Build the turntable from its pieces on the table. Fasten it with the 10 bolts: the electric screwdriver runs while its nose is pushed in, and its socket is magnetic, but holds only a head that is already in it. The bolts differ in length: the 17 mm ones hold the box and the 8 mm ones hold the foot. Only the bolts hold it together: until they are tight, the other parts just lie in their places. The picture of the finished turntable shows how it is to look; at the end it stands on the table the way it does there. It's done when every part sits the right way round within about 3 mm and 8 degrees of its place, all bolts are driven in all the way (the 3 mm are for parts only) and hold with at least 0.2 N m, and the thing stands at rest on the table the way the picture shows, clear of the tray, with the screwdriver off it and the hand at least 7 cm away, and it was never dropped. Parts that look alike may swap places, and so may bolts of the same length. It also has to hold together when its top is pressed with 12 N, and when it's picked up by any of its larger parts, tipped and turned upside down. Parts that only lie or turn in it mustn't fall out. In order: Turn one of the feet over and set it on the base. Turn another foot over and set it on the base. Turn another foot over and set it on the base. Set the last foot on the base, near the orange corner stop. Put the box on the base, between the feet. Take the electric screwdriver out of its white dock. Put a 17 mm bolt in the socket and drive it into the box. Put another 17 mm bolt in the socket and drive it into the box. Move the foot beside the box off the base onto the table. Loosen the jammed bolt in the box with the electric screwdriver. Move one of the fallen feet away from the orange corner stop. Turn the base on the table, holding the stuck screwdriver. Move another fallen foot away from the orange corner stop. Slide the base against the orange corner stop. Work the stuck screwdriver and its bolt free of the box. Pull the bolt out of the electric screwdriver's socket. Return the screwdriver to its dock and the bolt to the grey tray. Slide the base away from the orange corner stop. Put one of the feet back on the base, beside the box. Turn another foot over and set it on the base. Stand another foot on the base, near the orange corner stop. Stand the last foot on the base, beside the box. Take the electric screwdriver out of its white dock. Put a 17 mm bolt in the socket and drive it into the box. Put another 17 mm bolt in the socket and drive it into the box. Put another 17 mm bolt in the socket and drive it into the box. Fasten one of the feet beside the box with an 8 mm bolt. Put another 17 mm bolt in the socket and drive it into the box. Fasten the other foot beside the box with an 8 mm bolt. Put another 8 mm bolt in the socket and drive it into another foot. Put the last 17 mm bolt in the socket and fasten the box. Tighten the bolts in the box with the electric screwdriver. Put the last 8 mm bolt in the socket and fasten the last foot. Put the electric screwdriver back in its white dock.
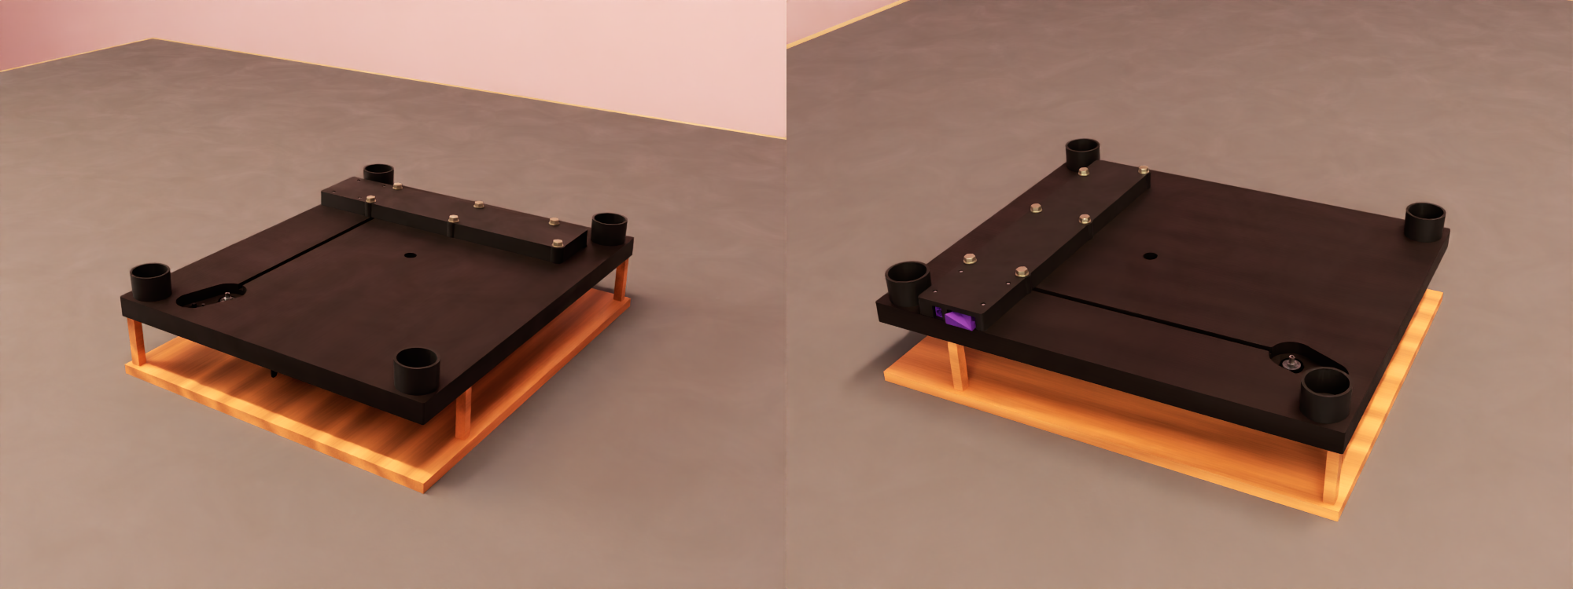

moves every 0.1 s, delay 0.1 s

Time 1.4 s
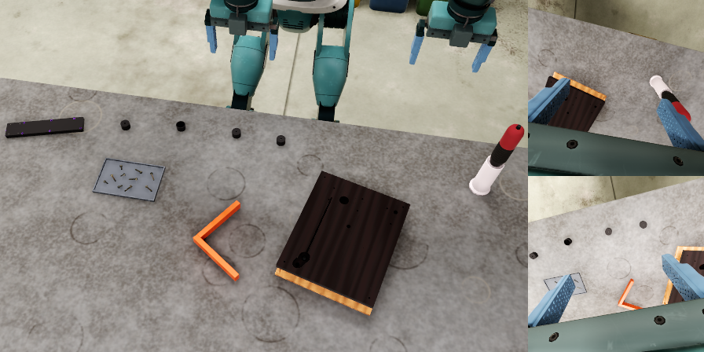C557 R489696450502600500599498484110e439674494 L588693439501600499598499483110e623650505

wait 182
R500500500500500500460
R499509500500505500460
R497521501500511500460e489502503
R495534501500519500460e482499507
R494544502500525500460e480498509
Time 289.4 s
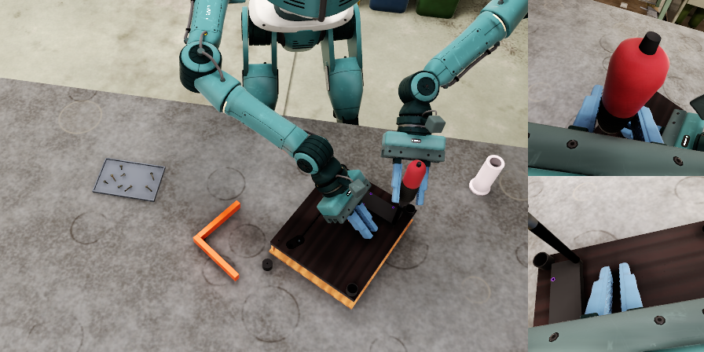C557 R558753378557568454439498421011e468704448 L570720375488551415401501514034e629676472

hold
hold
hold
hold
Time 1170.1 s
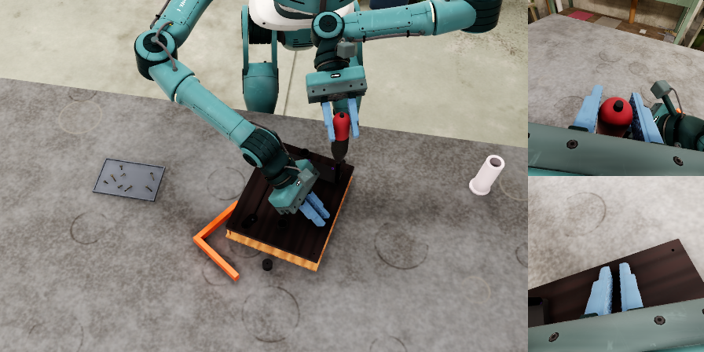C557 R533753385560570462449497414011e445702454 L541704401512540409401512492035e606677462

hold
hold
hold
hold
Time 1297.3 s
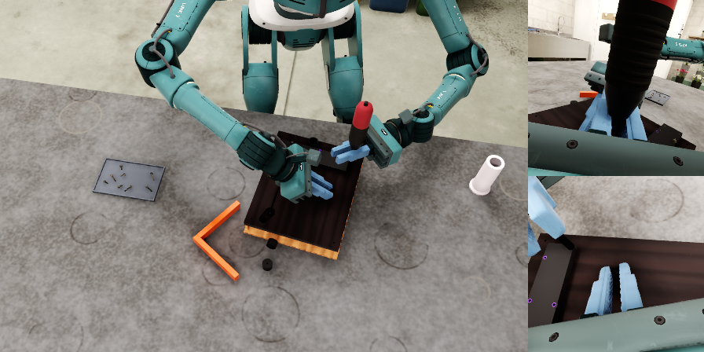C557 R537752402572569496498497400011e445709455 L538729408410492457457505590010e630747494

hold
hold
hold
hold
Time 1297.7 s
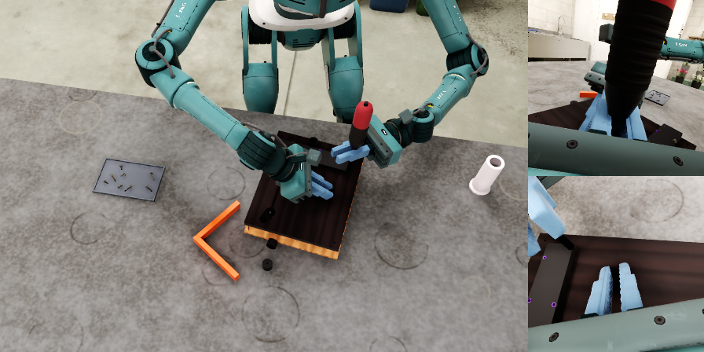C557 R537752402572569496498497400011e445709455 L538729408410492457457504590010e630747494

hold
hold
hold
hold
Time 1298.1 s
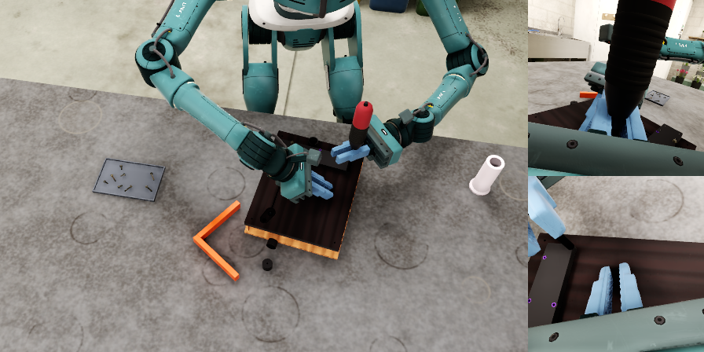C557 R537752402572569496498497400011e445709455 L538729408410492457457505590010e630747494

hold
hold
hold
hold
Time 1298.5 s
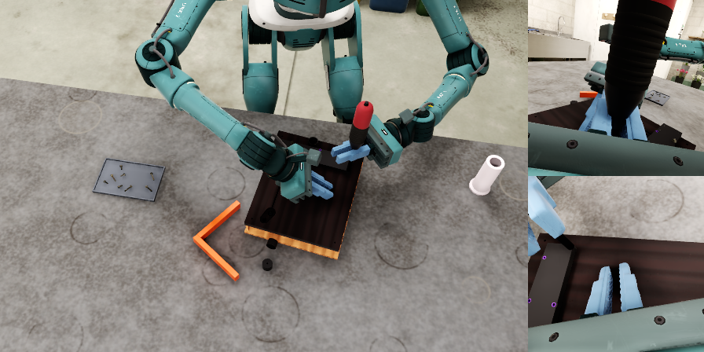C557 R537752402572569496498497400011e445709455 L538729408410492457457505590010e630747494

hold
hold
hold
hold
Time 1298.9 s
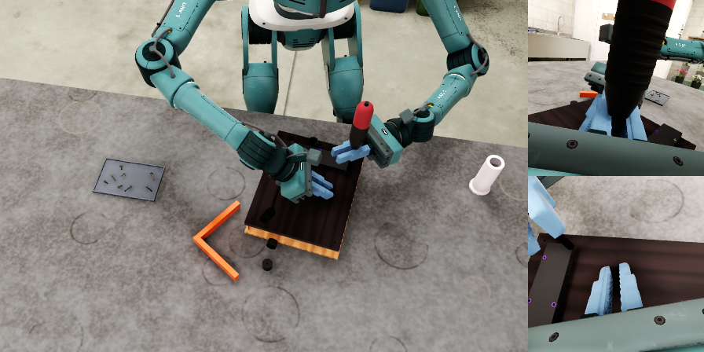C557 R537752402572569496498497400011e445709455 L538729408410492457457504590010e630747494

hold
hold
hold
hold
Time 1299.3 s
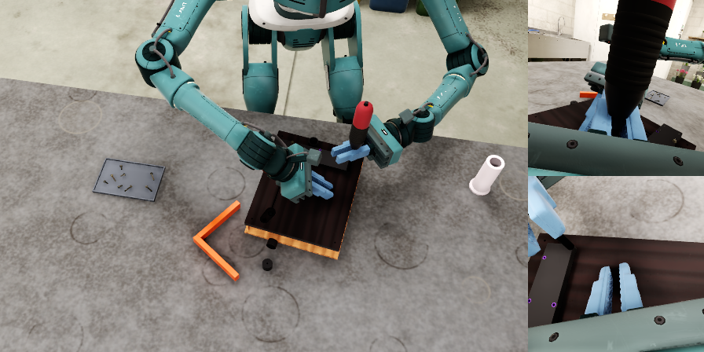C557 R537752402572569496498497400011e445709455 L538729408410492457457504590010e630747494

hold
hold
hold
hold
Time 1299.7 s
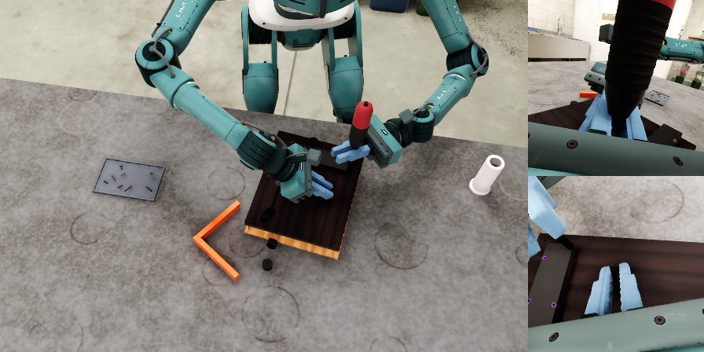C557 R537752402572569496498497400011e445709455 L538729408410492457457505590010e631747494

hold
hold
hold
hold
